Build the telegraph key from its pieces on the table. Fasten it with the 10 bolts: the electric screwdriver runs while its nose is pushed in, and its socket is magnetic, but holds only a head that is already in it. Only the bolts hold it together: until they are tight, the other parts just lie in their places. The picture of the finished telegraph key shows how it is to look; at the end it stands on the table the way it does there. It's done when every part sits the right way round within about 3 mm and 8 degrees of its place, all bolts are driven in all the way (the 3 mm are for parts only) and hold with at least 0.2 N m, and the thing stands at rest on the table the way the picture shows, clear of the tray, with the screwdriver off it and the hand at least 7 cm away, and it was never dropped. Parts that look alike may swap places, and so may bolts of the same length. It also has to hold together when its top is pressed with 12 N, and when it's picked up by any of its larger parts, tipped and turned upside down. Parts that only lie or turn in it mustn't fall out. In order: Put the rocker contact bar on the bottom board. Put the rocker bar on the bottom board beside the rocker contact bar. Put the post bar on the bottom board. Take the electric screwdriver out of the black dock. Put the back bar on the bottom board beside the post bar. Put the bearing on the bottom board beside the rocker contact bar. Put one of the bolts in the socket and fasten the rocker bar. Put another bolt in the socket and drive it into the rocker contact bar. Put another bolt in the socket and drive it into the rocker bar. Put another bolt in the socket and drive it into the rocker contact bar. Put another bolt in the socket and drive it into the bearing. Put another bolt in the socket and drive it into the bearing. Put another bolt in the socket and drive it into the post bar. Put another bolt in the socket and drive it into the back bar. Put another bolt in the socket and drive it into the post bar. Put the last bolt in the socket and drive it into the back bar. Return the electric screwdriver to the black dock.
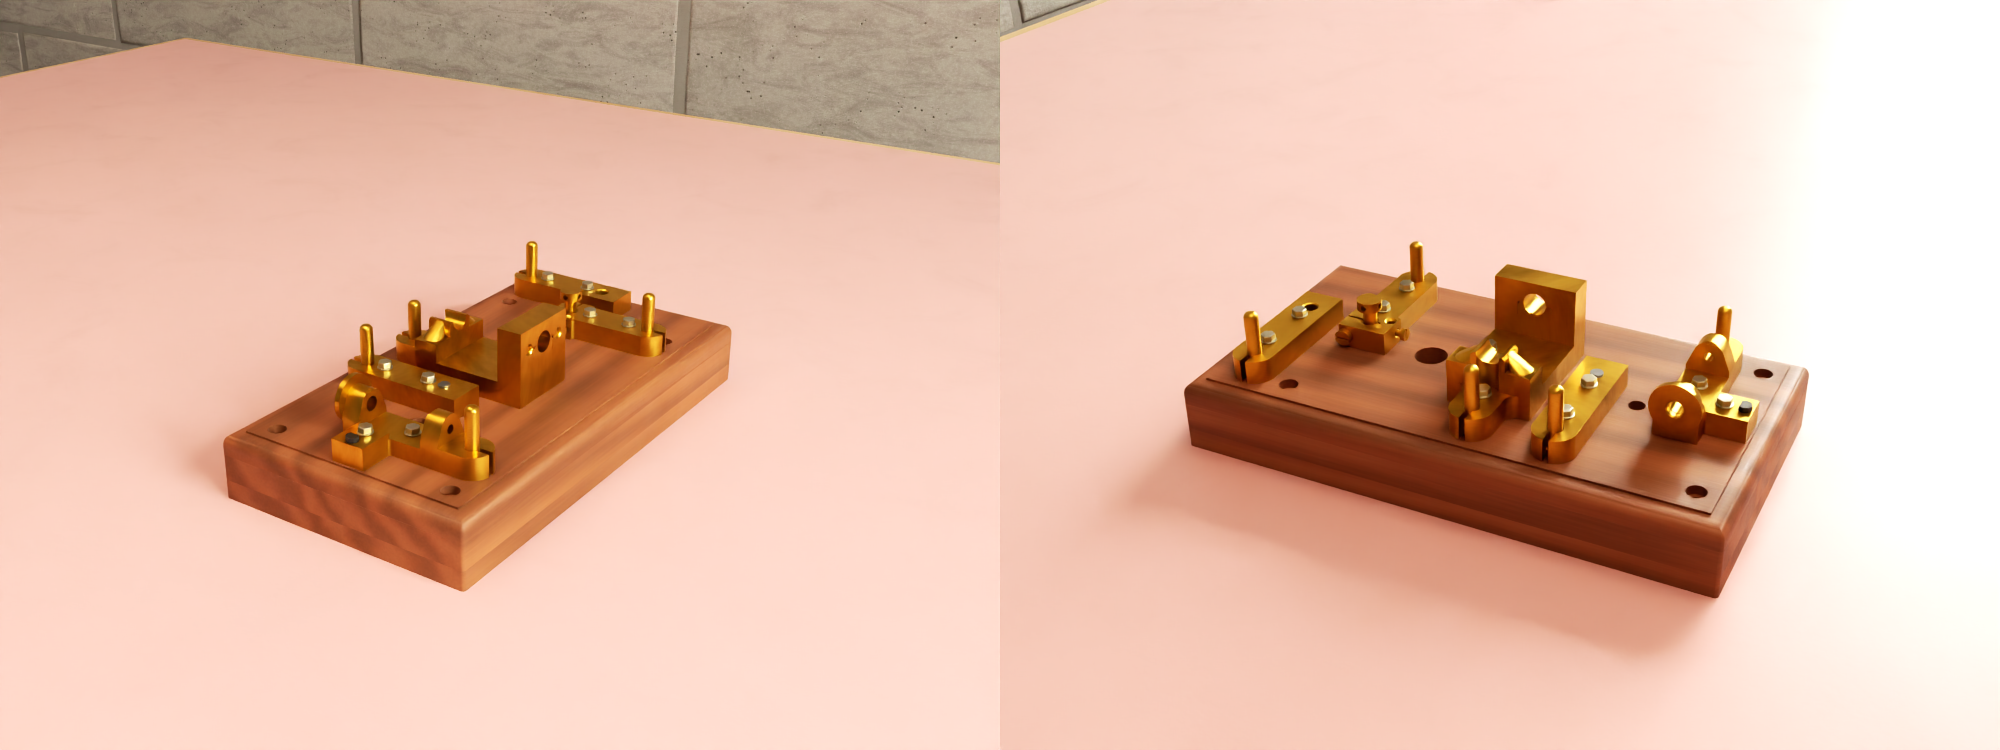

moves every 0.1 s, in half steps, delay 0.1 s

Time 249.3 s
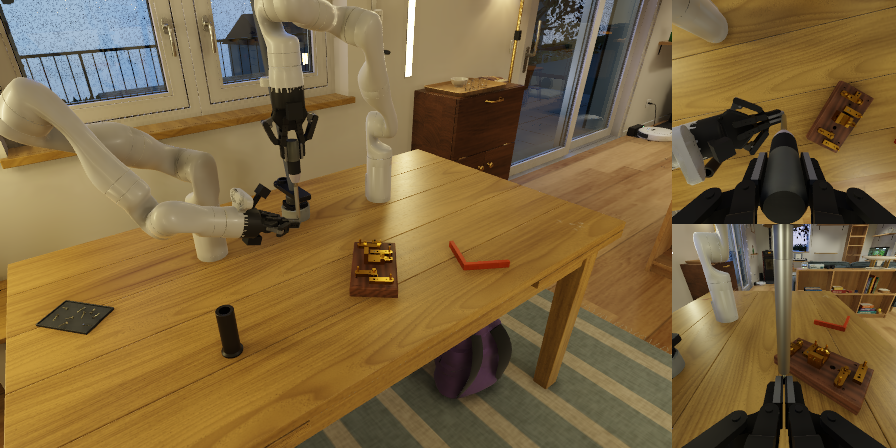C529 R470627489579527555557497418002e355544447 L473581490504600499590496544031e515519553

hold
hold
hold
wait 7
R501500502500500500504
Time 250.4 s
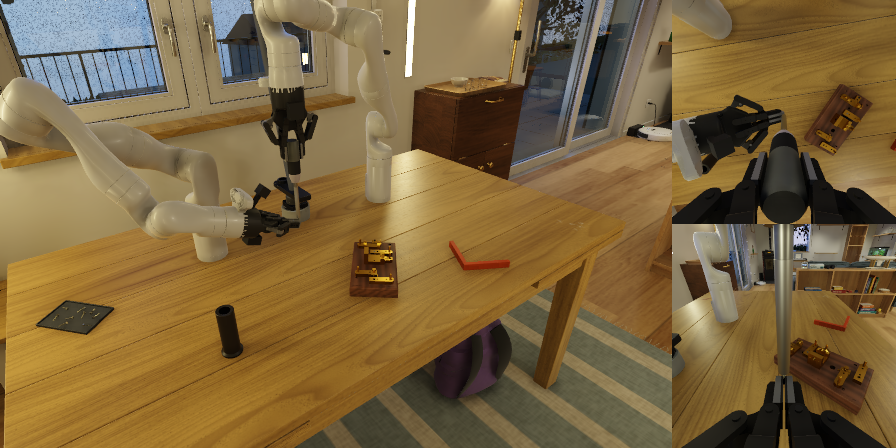C529 R470627489579527555557497418002e355544447 L473581490504600500587496549031e515519553

hold
hold
hold
hold
